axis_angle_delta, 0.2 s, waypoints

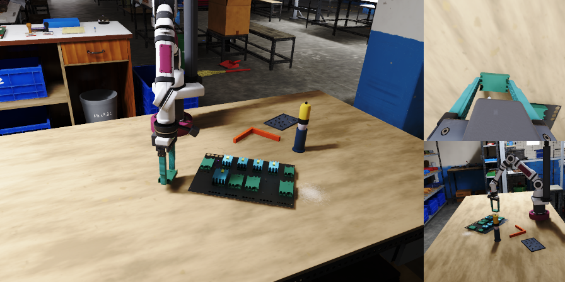R 378 -135 42, 0 -1 -100, -80 59 -1, 65. Camera 1222 -380 621, -80 37 -47, 41 91 2

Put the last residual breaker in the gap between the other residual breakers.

position: 1.9 3.9 1.6; rotation: 0.31 0.35 0.88 1.1; gripper: 5.5
